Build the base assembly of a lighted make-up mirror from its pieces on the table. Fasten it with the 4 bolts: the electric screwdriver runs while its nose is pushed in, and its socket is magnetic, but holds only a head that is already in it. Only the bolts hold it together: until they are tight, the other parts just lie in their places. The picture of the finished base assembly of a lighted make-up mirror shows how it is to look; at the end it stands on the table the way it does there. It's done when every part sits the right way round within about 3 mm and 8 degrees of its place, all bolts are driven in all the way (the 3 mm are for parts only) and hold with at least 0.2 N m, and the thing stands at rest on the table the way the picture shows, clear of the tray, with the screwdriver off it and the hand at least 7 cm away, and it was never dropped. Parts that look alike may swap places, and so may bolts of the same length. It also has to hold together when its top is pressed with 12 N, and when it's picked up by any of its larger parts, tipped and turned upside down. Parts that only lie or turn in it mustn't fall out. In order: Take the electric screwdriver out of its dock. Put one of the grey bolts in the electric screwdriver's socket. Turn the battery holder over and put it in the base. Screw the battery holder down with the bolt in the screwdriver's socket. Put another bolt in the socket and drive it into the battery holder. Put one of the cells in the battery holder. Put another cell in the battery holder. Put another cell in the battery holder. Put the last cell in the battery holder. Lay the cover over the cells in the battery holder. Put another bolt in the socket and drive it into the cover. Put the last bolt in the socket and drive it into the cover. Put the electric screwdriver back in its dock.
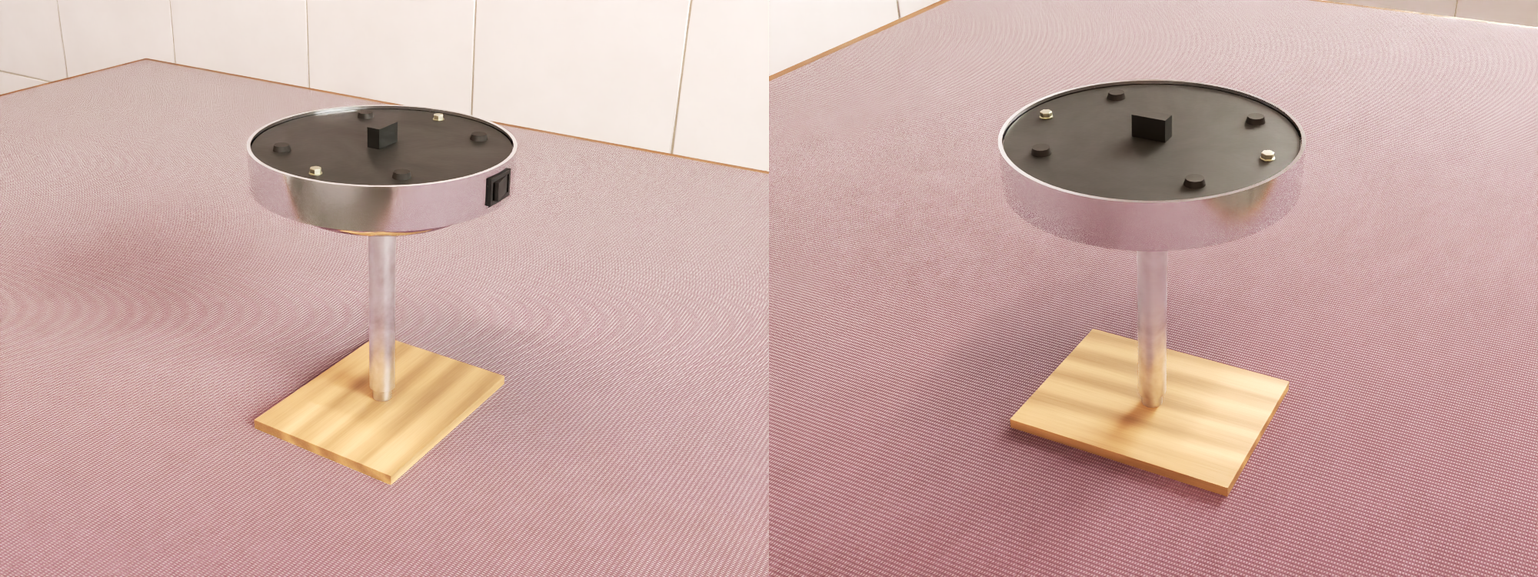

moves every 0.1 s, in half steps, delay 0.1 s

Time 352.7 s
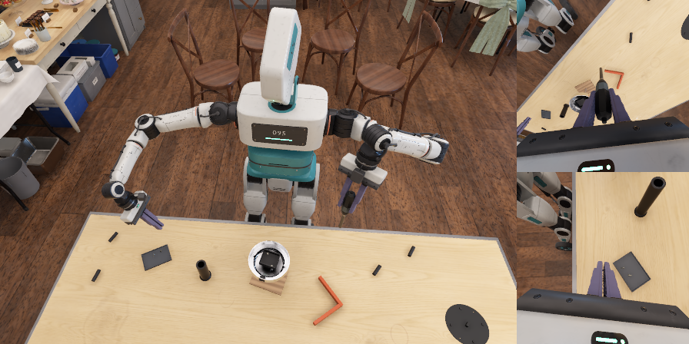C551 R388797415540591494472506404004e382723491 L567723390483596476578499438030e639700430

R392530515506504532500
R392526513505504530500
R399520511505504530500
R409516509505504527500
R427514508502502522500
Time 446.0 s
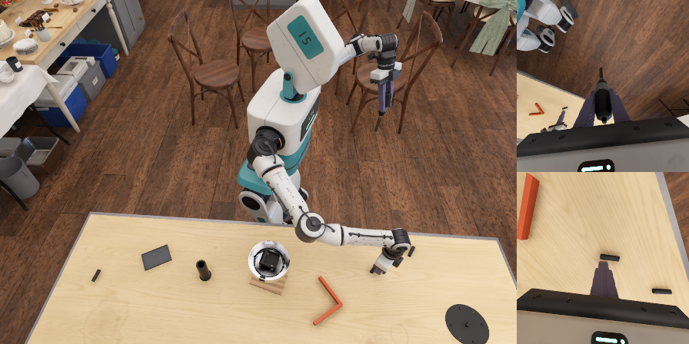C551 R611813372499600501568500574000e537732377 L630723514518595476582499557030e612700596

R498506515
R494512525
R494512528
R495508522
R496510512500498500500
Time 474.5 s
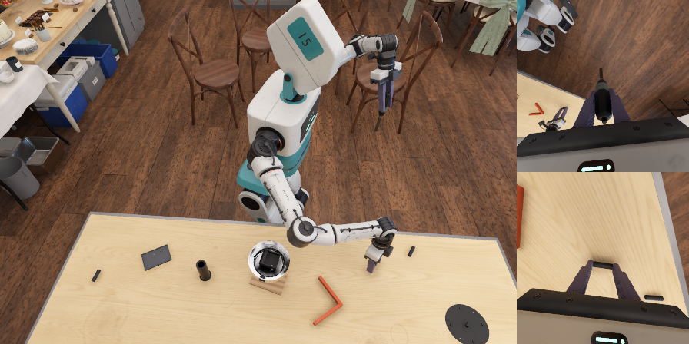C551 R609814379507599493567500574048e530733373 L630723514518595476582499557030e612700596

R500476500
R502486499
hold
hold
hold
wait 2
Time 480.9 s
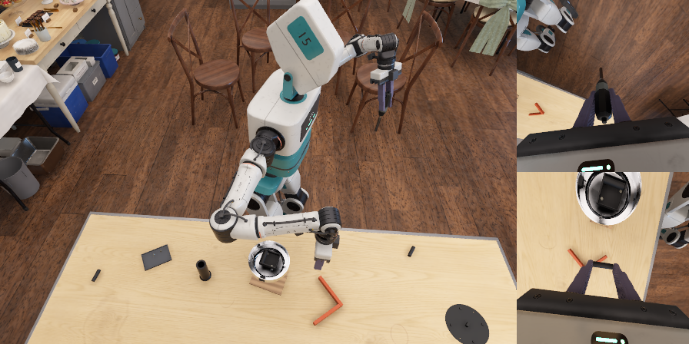C551 R546766365499600501520500598048e472711368 L629723514518595476582499557030e612700596

R446498489499510498500 L496496460500510500500 B462501458
R437496490499512498500 L492494453499510498500 B455502451
R454498494500508500500 L494496464499508498500 B457502454
R488500500 L501500490499502498500 B469501466
R528500504500496500500 L508502521500496500500 B486500484
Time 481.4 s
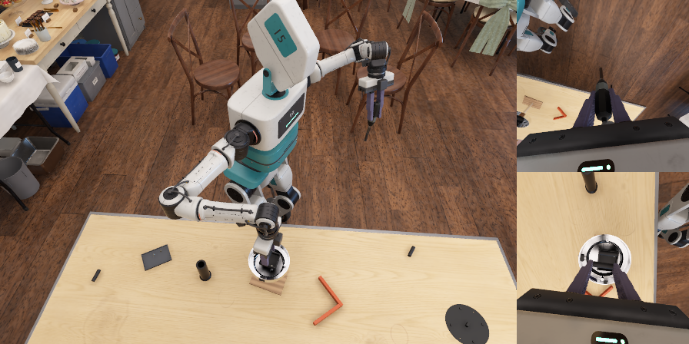C551 R498766370499600501540500592048e427709391 L612723497512595473592499538030e612699581

R558502502501490502500 L512502542500490500500
R561502500501488502500 L511500545499488503500
R540500503499492503500 L504498533501492502500
R514498503 L499496517
R504500500499500498500 L499498506
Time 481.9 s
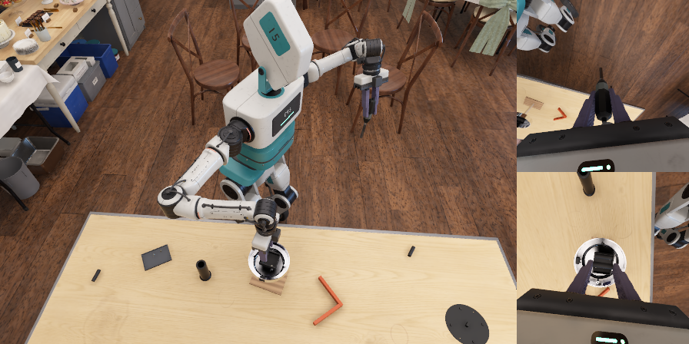C551 R502766373498600501536500593048e430711388 L611723504513595473591500542030e608700588

hold
hold
hold
hold
hold
hold
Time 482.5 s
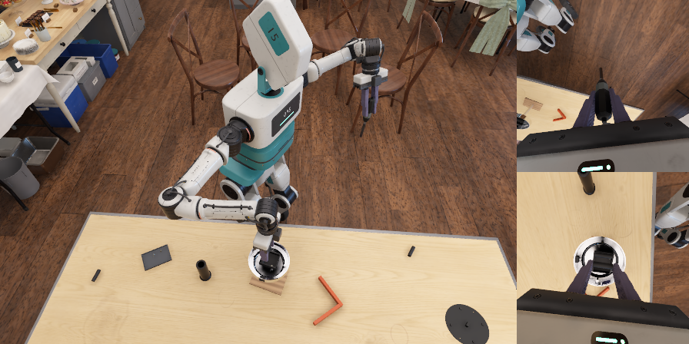C551 R502766373499600500537500593048e430711388 L611723505513595473591499542030e607700588

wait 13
R500512500
R500524500
R500530500
R501530497
R499522498
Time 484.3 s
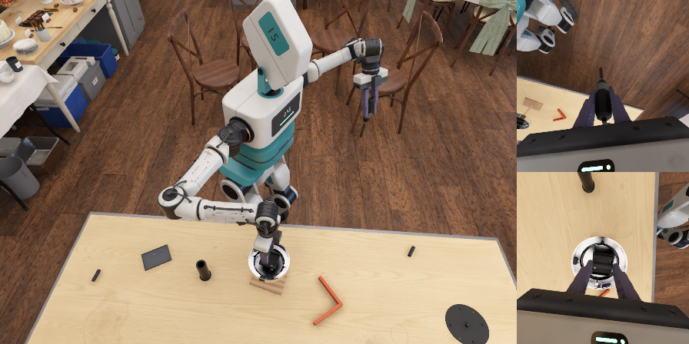C551 R502771373499600500536500593048e430711389 L611723505513595473591499542030e607700588

hold
hold
hold
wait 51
R501502502500498500500
R501506502
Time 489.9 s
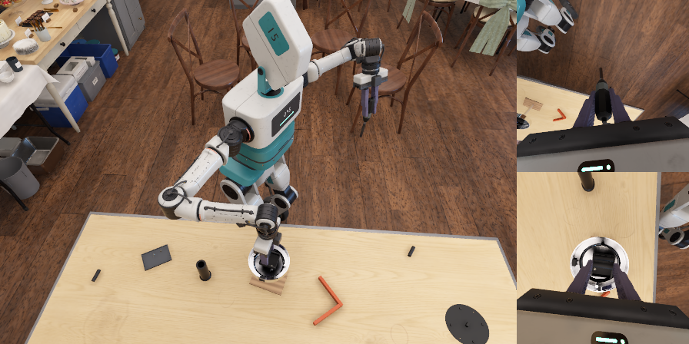C551 R502773372499600500536500593048e429711389 L611723505513595473591499542030e607700588

R500506500
R500504500
R500504500
R500506500
hold
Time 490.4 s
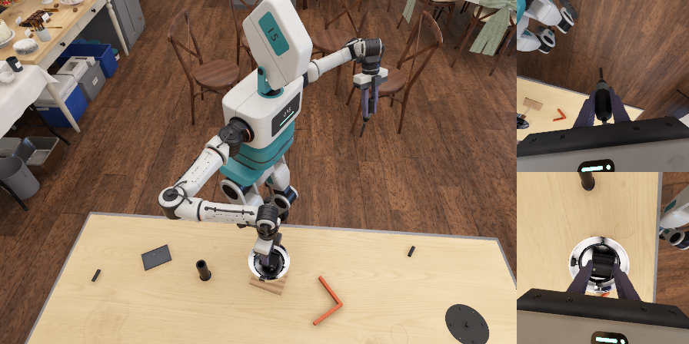C551 R502775373499600500536500593048e429711389 L611723505513595473591499542030e607700588

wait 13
R501500502
R501502502
R499504503
R498506501
R498506501
R500506500
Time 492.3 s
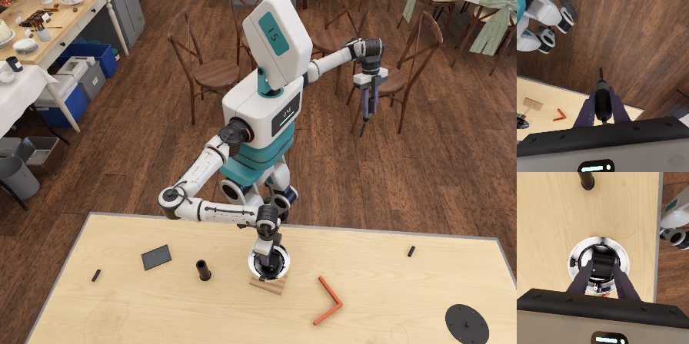C551 R502776373499600500536500593048e429711389 L611723505513595473591499542030e608700588

R500508500
hold
R500502500
hold
hold
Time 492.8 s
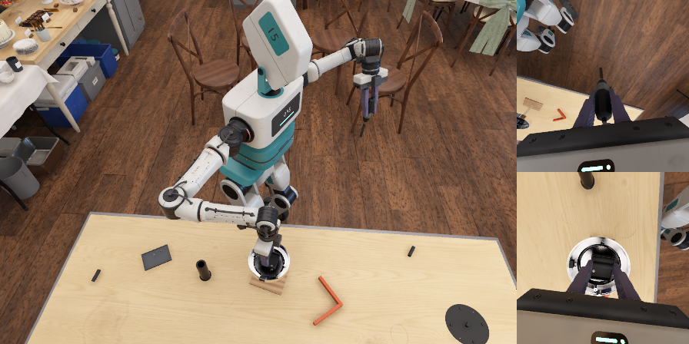C551 R502777373499600500536500593048e429711389 L611723505513595473591499542030e607700588

hold
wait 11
R500500500501500502508
hold
hold
hold
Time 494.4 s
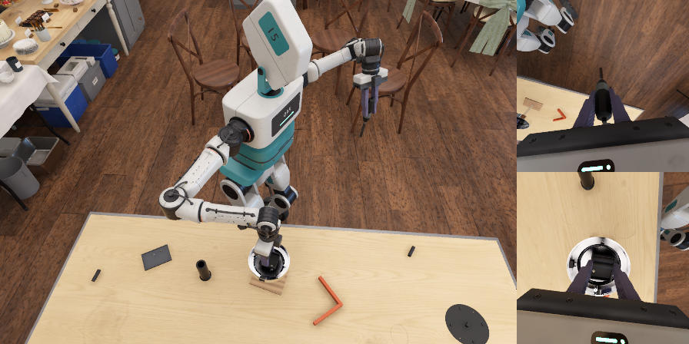C551 R502777373498600501536500593048e430712388 L611723505513595473591499542030e607700588

hold
hold
hold
R500492500
R500476500
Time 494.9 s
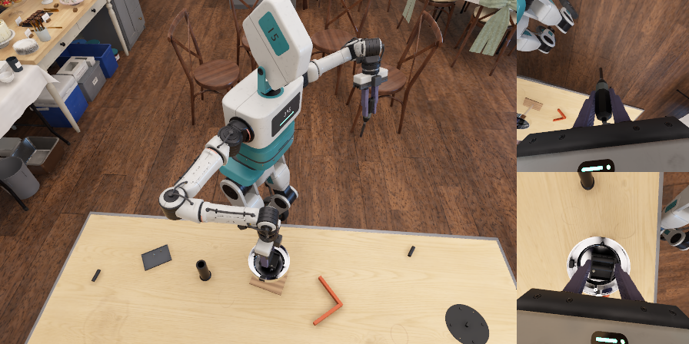C551 R502777373498600501536500593056e430712388 L611723505513595473591499542030e607700588

R500464500
R500460500
R500466500
R500476500
R500488500
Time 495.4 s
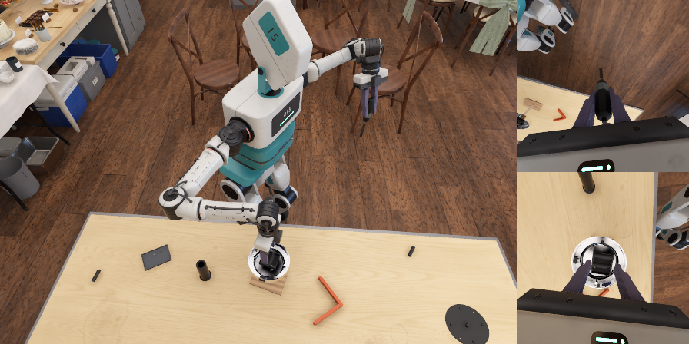C551 R502769373498600501536500593056e430711388 L611723505513595473591499542030e607700588

R498496501
hold
hold
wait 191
R500500500499500498460
R500500500499500498460
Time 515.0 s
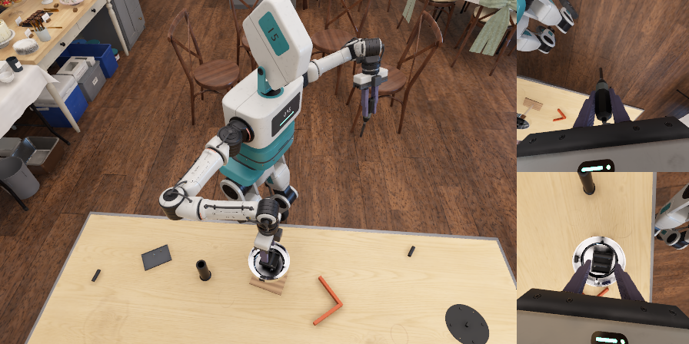C551 R502767373498600501536500593056e431711388 L611723505513595473591499542030e607700588

R499500498500500500460
hold
R500500500
R500500500500500500461
hold
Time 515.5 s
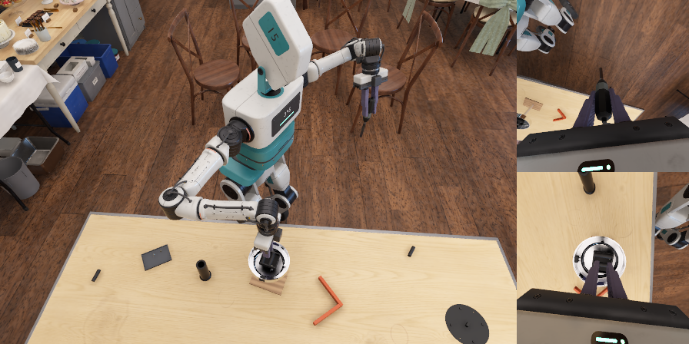C551 R502767373499600500536500593016e430711388 L611723505513595473591499542030e607700588

R500500500
hold
hold
hold
hold
hold
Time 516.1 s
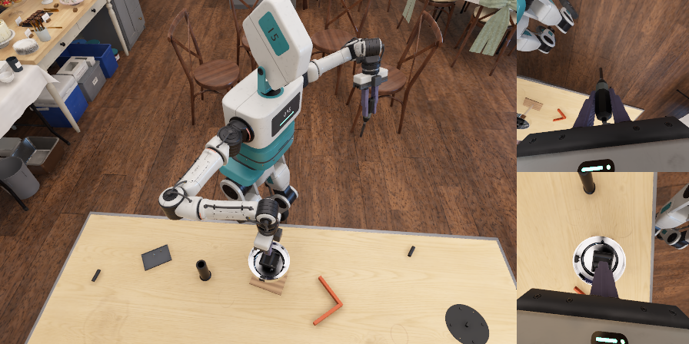C551 R502767373499600500536500593000e430711388 L611723505513595473591499542030e607700588

R503512498
R510526494
R515532493
R515530493
R511526495
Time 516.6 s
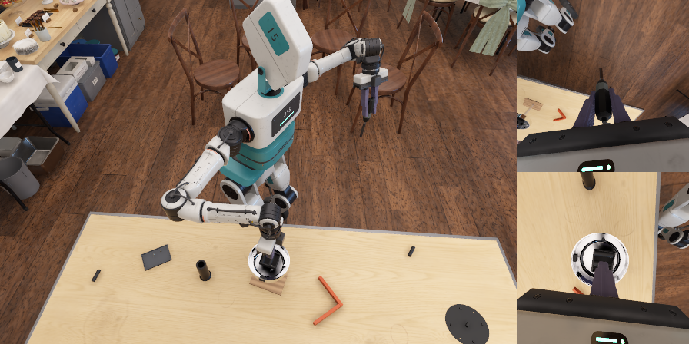C551 R505772372498600501536500593000e432712387 L611723505513595473591499542030e607700588

R510520496
R506514499
R502510499
R500508500
R497506499
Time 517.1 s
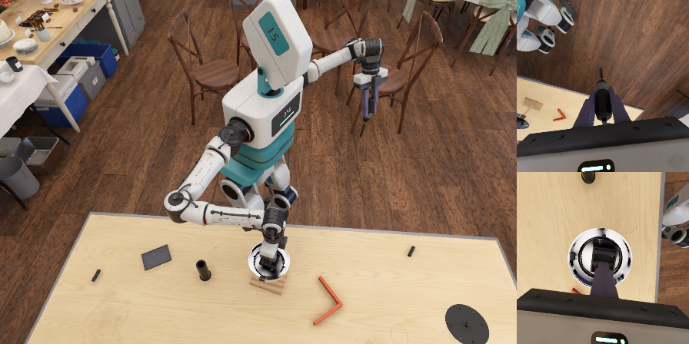C551 R506777371498600501536500593000e434713386 L611723505513595473591499542030e607700588

hold
hold
hold
hold
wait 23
R498502501
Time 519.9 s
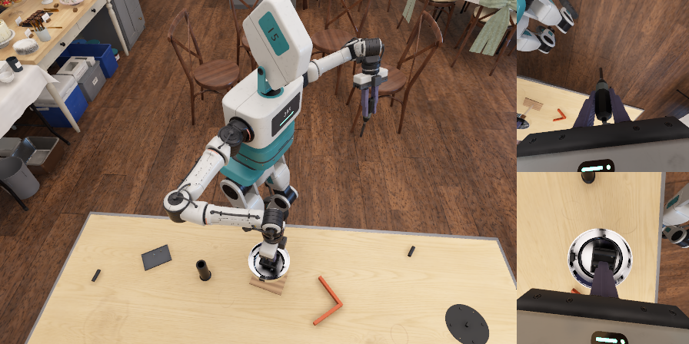C551 R506777371499600501536500593000e433713386 L611723505513595473591499542030e607700588

R496500500
R494500501
R494500501
R497500502
R497500502
